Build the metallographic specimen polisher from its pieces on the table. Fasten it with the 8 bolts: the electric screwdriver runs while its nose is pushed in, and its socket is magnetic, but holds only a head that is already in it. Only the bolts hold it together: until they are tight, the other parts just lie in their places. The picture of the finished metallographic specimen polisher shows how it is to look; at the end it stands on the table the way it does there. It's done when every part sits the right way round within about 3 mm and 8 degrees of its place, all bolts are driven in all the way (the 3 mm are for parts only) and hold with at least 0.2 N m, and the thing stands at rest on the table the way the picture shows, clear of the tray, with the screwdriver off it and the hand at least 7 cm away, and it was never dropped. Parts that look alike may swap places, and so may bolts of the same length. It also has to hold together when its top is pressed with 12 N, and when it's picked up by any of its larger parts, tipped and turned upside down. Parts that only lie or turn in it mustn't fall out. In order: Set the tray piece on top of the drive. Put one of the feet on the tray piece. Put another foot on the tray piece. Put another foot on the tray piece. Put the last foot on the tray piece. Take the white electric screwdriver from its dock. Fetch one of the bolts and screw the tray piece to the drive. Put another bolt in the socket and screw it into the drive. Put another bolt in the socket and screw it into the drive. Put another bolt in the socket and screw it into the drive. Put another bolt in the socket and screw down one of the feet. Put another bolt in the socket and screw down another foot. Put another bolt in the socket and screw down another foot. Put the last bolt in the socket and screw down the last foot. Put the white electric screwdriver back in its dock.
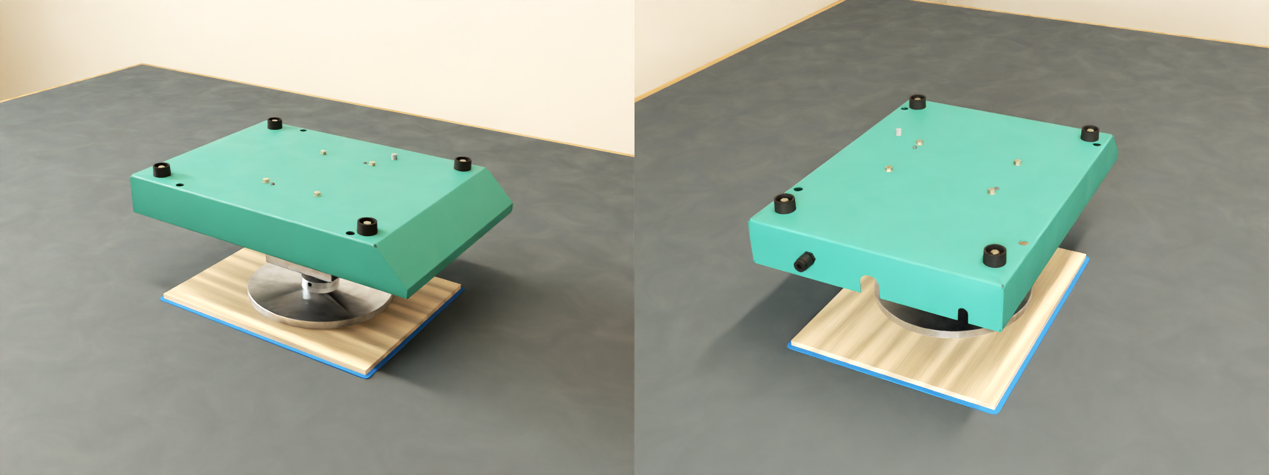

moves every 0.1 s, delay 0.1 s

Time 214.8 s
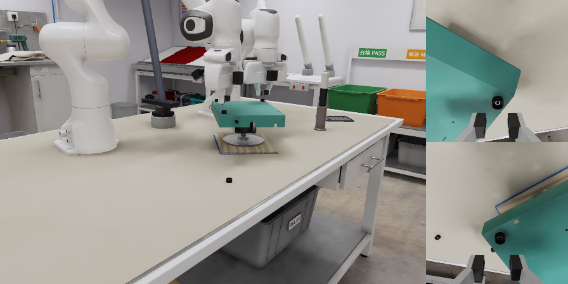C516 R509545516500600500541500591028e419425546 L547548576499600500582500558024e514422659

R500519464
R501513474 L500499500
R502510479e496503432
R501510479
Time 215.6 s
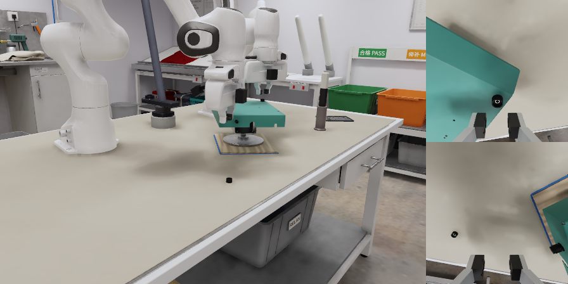C516 R511556490499600499541501591028e424428502 L547547576500600500582500558024e514422660

R502526451
R502525451
R502524455
R502523464e504522472
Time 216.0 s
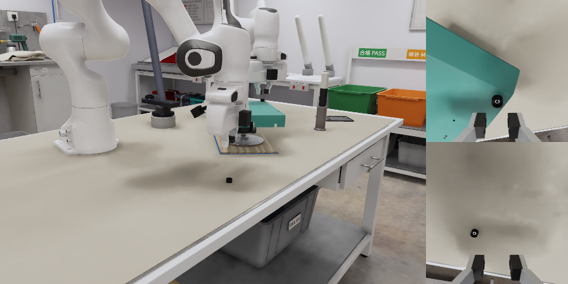C516 R512566472499600500541500591028e428438485 L547547576500600500582500558024e514422660

R501522477
R500518489
R500512498
R500507500
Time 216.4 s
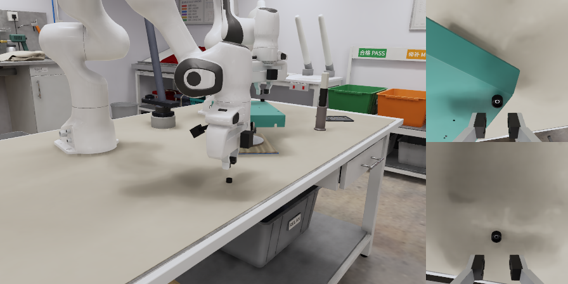C516 R512576459499600500541500591028e430446475 L547547576500600500582500558024e514422660

R500504500
hold
R500500500
R500500500
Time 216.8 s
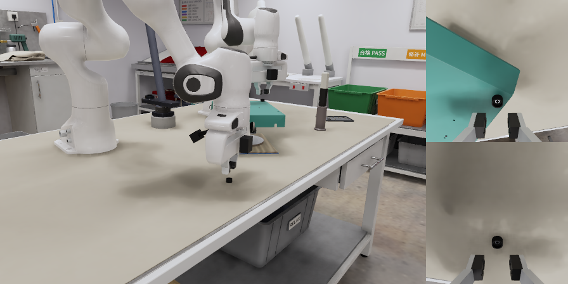C516 R512579459500600500541500591028e431447474 L547547576499600500582500558024e514422660

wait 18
R500501500 L500499500
R501507500 L500492500
R501514500500500500496 L502482501
R501517501 L511474504
R501514501 L521472509500499500500
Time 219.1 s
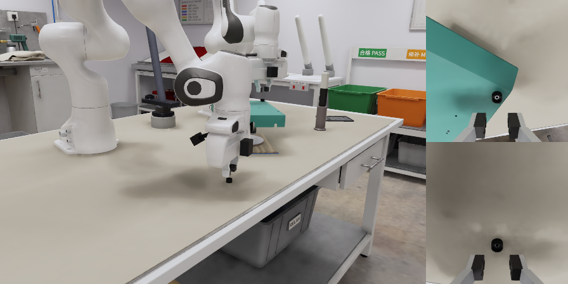C516 R512581459500600500541500591028e432449473 L547545576500600500582500558024e512422663

R501508500 L529472514500498500500e492501523
R500502500500500500476 L534472518500498500500
L536472521500498500500
L535472522501498500500
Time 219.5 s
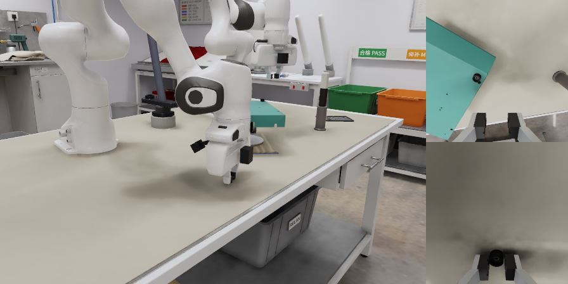C516 R513585459499600500541500591015e434451472 L558532581500600499581501559024e508422672

L532474521501498500500
L529476520
L521483516501499499500
L513489510501499499500
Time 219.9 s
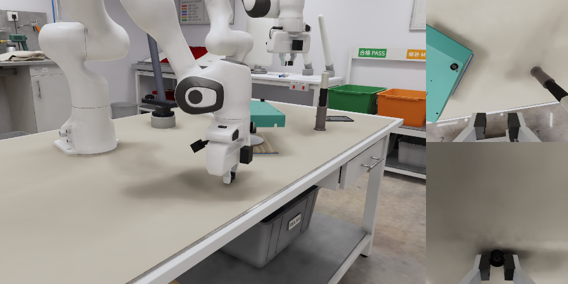C516 R512585459499600500541500591015e434451472 L571521590499600499579501561024e504423678

L506495505
L504496503
L502497502
R500499500
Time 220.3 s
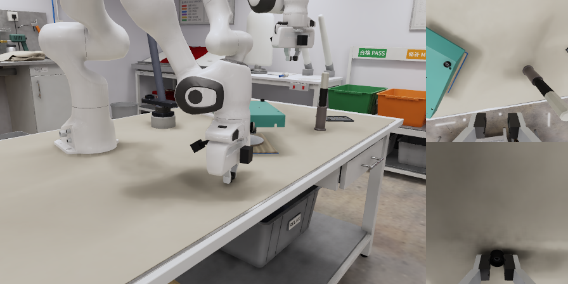C516 R512585459499600500541500591015e434451472 L575518593500600500579500561024e503424680

R500491500
R500481502
R506472510
R514468521
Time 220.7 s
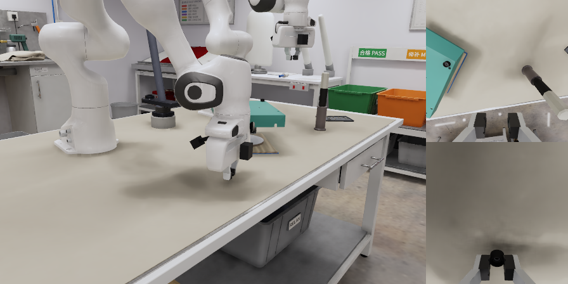C516 R512582459500600500542500591015e433449474 L575517594500600500579500562024e503424680

R520466530e498483519
R523466534 L500500500
R523468537
R524469538
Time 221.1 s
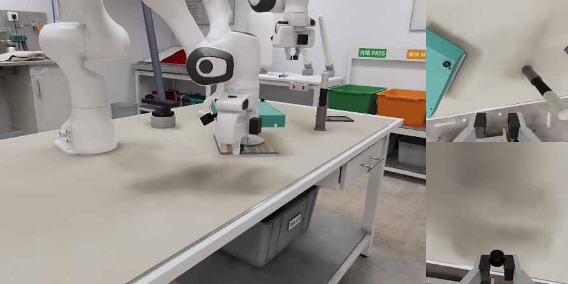C516 R519568470500600499542501591015e432441482 L575517594500600500579500561024e503424680

R524472539
R524474540
R525475541e507496513
R527476540
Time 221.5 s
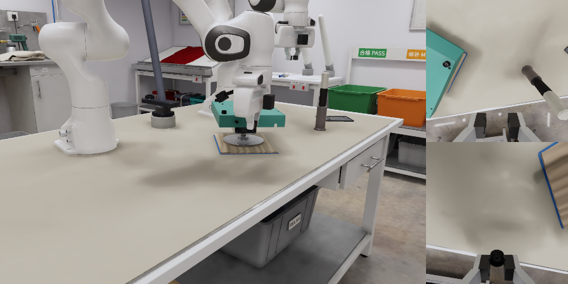C516 R529556487499600500542501591015e434437490 L575517594500600500579500562024e503424680

R526480540
R526483540
R527486541
R528489542
